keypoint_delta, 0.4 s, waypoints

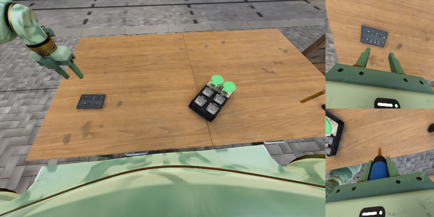R 618 284 247, 1 100 0, 100 -1 9, 36. L -394 359 346, -1 100 0, 100 1 3, 53. Base. Camera 565, 0 89 46, 100 0 0

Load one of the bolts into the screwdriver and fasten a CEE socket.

R378493517508500500488501498 L501524500492501500508501500 B500500500
